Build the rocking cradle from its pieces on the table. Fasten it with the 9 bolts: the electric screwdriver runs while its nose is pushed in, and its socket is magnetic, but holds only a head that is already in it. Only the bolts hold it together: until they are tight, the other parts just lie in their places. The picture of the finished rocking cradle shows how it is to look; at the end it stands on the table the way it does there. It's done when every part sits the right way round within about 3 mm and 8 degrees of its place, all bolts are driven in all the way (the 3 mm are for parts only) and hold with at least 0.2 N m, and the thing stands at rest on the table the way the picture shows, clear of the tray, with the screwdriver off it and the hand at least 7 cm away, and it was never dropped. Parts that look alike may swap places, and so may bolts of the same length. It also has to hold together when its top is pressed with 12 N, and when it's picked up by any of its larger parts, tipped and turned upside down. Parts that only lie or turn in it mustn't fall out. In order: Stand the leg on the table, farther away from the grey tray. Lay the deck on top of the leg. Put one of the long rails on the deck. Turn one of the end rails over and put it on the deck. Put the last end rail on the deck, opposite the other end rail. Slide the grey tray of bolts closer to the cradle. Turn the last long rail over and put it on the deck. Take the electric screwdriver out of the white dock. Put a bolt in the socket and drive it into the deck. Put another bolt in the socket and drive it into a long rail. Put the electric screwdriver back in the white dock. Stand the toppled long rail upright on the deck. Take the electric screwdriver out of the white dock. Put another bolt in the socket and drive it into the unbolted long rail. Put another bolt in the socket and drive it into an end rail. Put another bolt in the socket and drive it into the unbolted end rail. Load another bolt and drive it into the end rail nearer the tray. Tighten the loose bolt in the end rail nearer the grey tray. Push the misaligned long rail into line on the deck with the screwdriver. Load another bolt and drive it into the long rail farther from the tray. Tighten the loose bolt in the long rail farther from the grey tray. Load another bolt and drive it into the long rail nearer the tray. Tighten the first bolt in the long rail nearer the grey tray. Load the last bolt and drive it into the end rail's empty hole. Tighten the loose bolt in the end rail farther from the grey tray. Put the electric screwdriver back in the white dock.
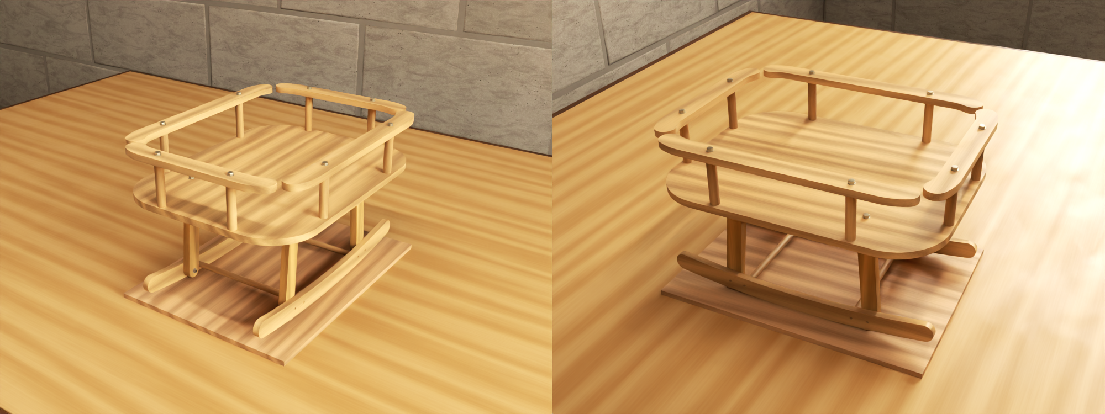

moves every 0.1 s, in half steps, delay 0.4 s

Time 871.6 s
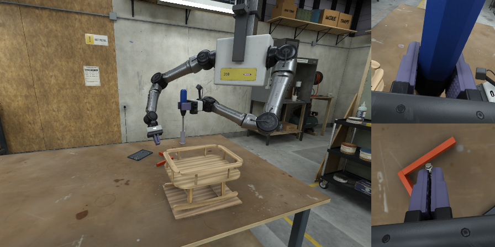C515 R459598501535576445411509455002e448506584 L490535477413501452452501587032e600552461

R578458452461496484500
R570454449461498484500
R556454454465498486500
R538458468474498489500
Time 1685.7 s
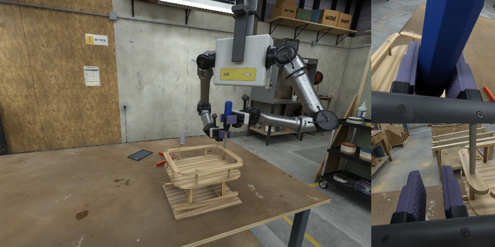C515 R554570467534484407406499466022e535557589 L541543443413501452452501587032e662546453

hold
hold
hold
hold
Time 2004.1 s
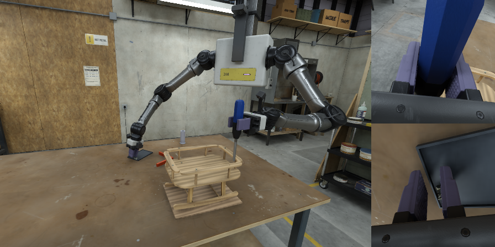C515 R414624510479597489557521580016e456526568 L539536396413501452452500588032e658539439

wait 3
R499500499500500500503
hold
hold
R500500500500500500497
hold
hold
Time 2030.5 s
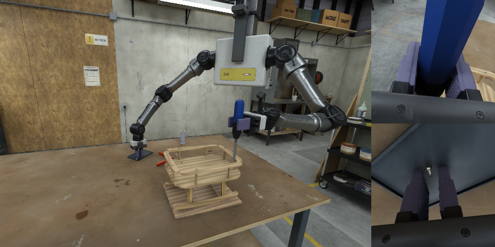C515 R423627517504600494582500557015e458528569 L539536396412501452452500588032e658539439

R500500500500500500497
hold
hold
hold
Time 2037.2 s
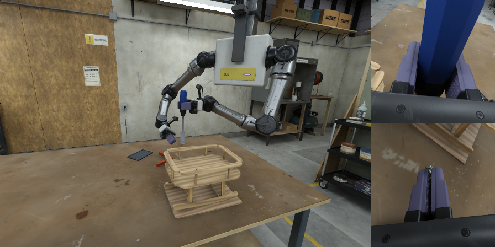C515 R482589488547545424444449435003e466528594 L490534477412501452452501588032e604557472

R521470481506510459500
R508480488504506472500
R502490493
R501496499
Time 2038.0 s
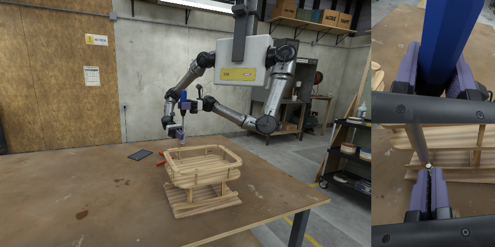C515 R494579480551522417415500447003e472534592 L490534477412502452452501588032e604557472

hold
hold
hold
hold
hold
hold
hold
R500500500
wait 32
R501496499
R504490499
R503488500501500501500
R500490500
R500490500e489490500
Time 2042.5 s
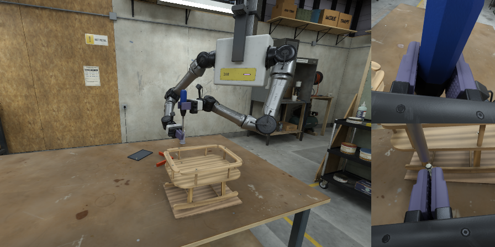C515 R494579480551522417415500447003e472534592 L490534477412502452452501588032e604557472

R501488499
R500486497
R499486499
R500488500
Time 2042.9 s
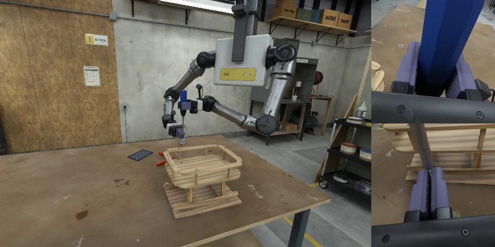C515 R494577480551523417415499447003e471533592 L490534477412501452452501588032e604557472

hold
R500494497490500495500
R500496494481500488497
R503498494474500483500e572558502
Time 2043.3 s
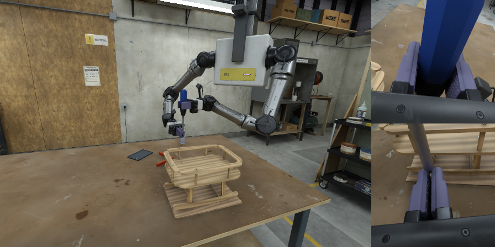C515 R494575480551524417415500448003e469531592 L490533477412502452452501588032e603557472

R503496497472500482500
R501496499479500486508
R499498499490500495508
R499500499e513508499
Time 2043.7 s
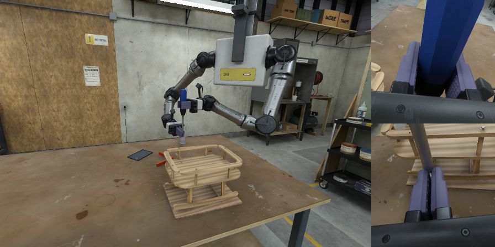C515 R494574479551520416415499448002e473534593 L490533477412501452452501588032e603557472

R500504500
R501506501
L500504500
hold
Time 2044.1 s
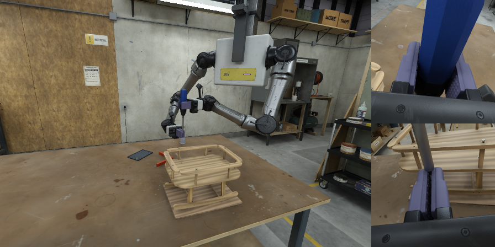C515 R494574479552501415415500448003e483542592 L490533477412501452452500588032e603557472

hold
hold
hold
hold
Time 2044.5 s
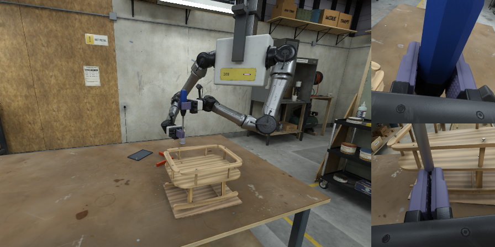C515 R495575479552501415415499448003e484543592 L490534477412501452452500588032e604557472

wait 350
R500500500
R500504500500500500520
hold
hold
hold
hold
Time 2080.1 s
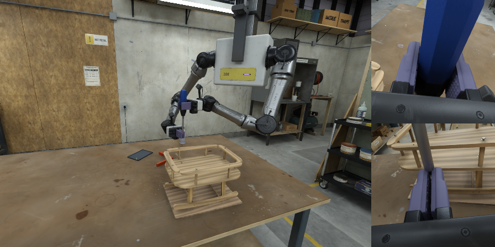C515 R495576479552501415415499448002e484543592 L490534477412502452452500588032e604557472

hold
hold
R495502507
R488506516
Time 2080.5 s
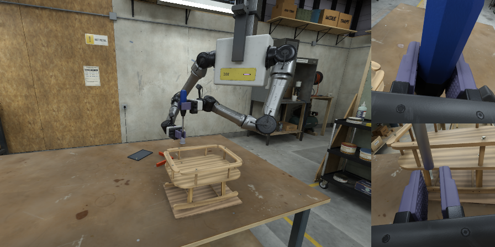C515 R495576479552501415415499448022e485543592 L490534477412502452452501588032e604557472

R484508521
R485506519 L500498500
R491504511 L505484493
L511468485
R510494505497502497500e522510509 L523458463
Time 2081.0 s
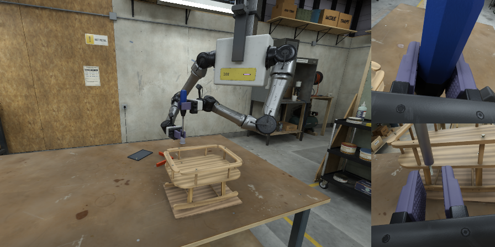C515 R493577481552501415415500448022e485543593 L490534477412502452452501588032e604557472

R522488509494506497500e546516520 L535456441
R551480496494508497500 L546464425
R575472472494508497500 L549474420
R584470455494508497500 L549480417
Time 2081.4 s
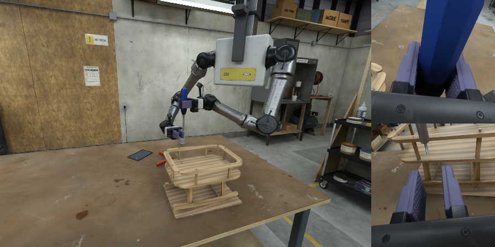C515 R491578483552501415415499448022e485542594 L491531476412502452452501588032e604556470

R588472451494506497500 L550484419
R587474455494506497500 L550490419
R580476459494506497500 L547492416
R580476459496506498500 L547494416
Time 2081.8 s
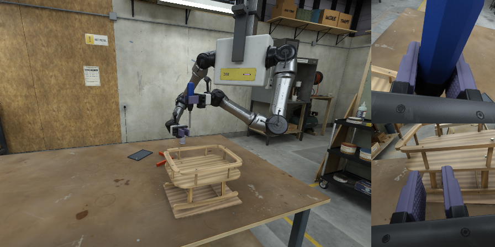C515 R501573482548497412412499452022e494546597 L500524461412502452452501588032e611554458

R580474457496506498500 L549500417
R583472454494506497500 L552506417
R584476455494506497500 L553508416
R587480458494508497500 L553510416
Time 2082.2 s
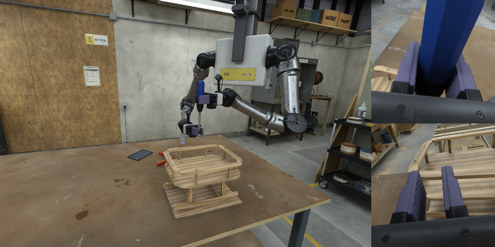C515 R518568473544492411410500456022e503552593 L509522446412502452452501588032e625549445

R586484467494508497500 L554512420
R569496486496508498500 L556520424e565476494
R542508505496506498500 L551528429
R519510512497504500500 L541544441
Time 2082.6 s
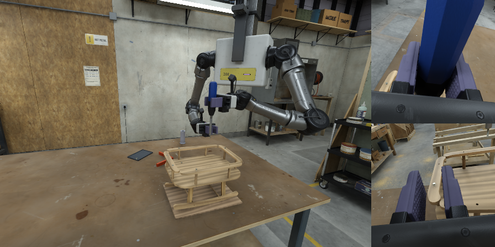C515 R537563463539488409408500460022e514557585 L521522425412501452452500588032e640542436

R505506506 L532552452
L517552471
L503542489
L499526499
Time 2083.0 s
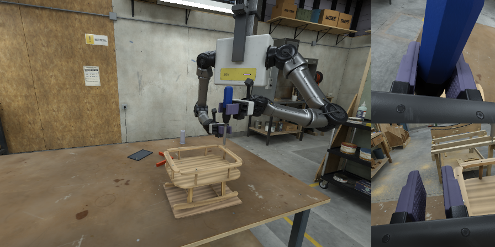C515 R551561458534484407406500465022e530559582 L532525410412502452452500588032e654536434

hold
L500500500
hold
hold
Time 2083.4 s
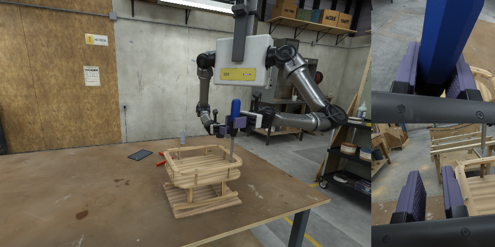C515 R553562460533483407406499467022e533559583 L537537402412501452452500588032e658539439

hold
hold
hold
hold
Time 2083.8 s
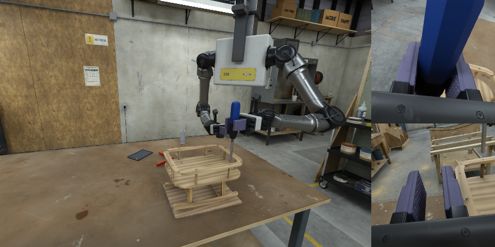C515 R553562460533483407406499467022e533559583 L537538402413501452452500587032e658540440

hold
hold
hold
hold
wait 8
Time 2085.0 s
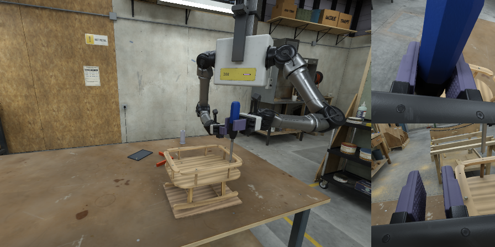C515 R553562460533483407406499466022e533559583 L537538402413501452452500588032e658540440

hold
hold
hold
hold
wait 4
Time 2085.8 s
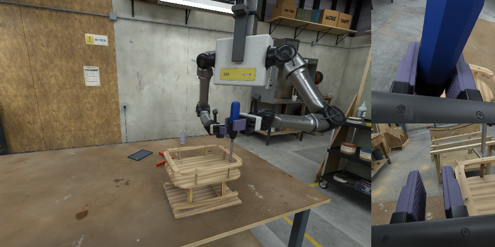C515 R553562460533483407406499466022e533559583 L537538402413501452452500588032e658540440

hold
hold
hold
hold
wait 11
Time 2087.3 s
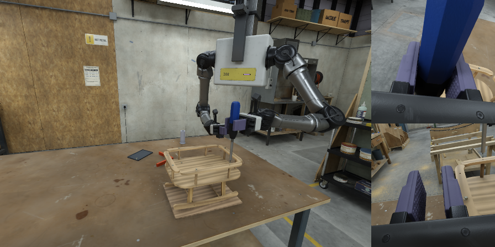C515 R553562460533483407406499466022e533559583 L537538402413501452452500588032e658540440

hold
hold
hold
hold
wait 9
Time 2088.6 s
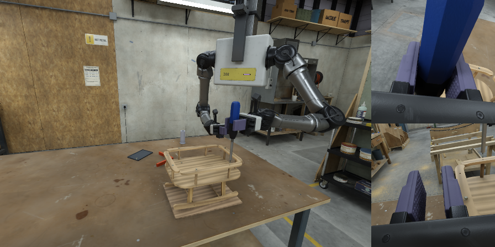C515 R553562460533483407406499466022e533559583 L537538402413501452452500588032e658540440

hold
hold
hold
hold
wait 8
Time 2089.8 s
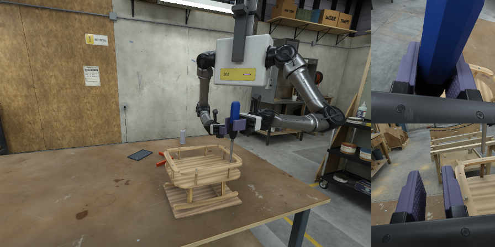C515 R553562460533483407406499466022e533559583 L537538402413501452452500588032e658540440

hold
hold
hold
hold
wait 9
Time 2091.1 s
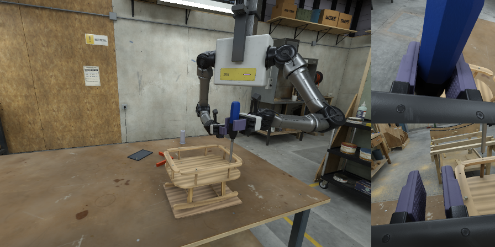C515 R553562460533483407406499466022e533559583 L537538402413501452452500588032e658540440

hold
hold
hold
hold
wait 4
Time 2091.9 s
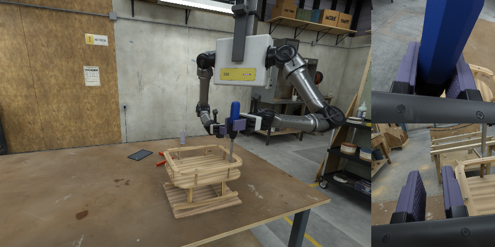C515 R553562460533483407406499466022e533559583 L537538402413501452452500588032e658540440

hold
hold
hold
hold
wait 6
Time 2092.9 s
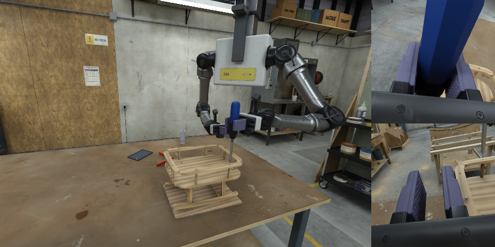C515 R553562460533483407406499466022e533559583 L537538402413501452452500588032e658540440

hold
hold
hold
hold
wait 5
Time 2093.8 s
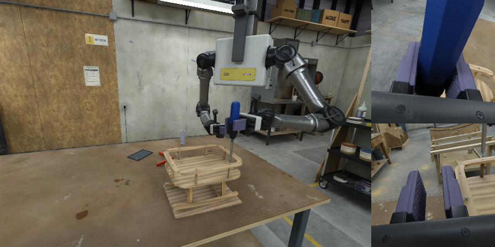C515 R553562460533483407406499466022e533559583 L537538402413501452452500588032e658540440

hold
hold
hold
hold
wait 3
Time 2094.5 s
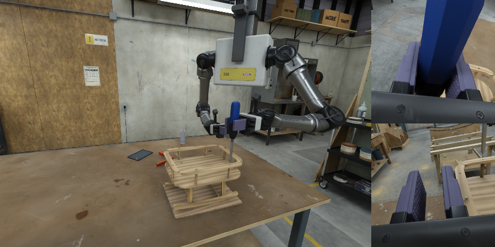C515 R553562460533483407406499466022e533559583 L537538402413501452452500588032e658540440

hold
hold
hold
hold
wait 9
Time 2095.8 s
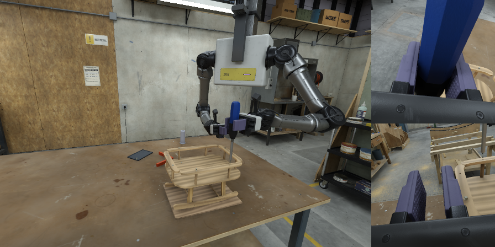C515 R553562460533483407406499466022e533559583 L537538402413501452452500588032e658540440

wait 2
L499502499
L497504497
L497504497
L499500499
hold
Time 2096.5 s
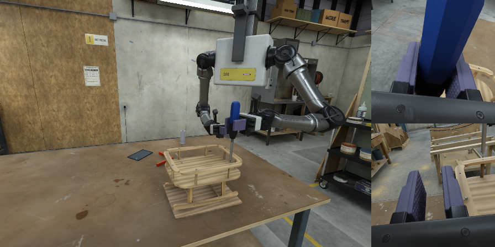C515 R553562460533483407406499466022e533559583 L537538402413501452452500588032e658540440

hold
hold
hold
hold
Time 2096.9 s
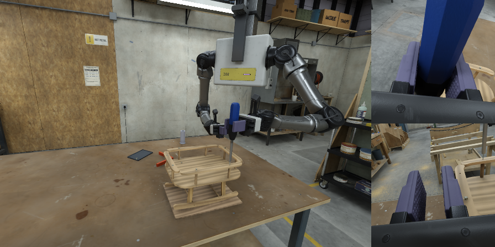C515 R553562460533483407406499466022e533559583 L537539401413501452452500587032e657541441

hold
hold
hold
hold
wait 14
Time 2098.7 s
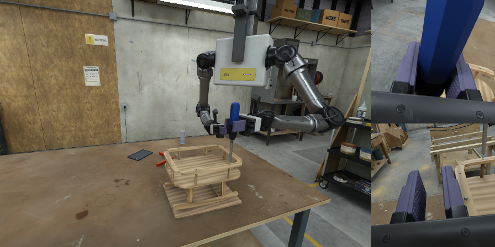C515 R553562460533483407406499466022e533559583 L537539401413501452452500588032e657541440

hold
hold
hold
hold
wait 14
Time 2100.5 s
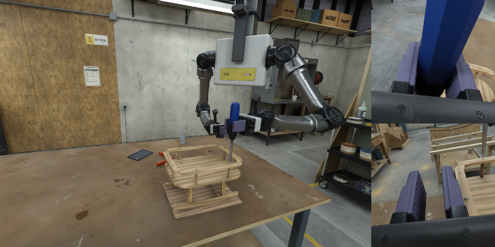C515 R553562460533483407406499466022e533559583 L537539401413501452452500588032e657541440

hold
hold
hold
hold
L500500500
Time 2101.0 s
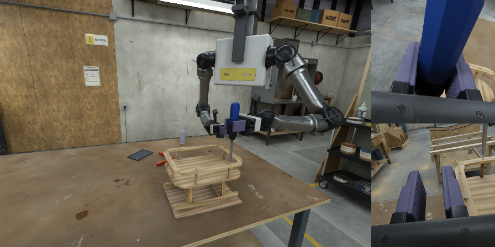C515 R553562460533483407406499466022e533559583 L537539401413501452452500588032e657541440

hold
L499500501
L497500500
hold
L500500500
hold
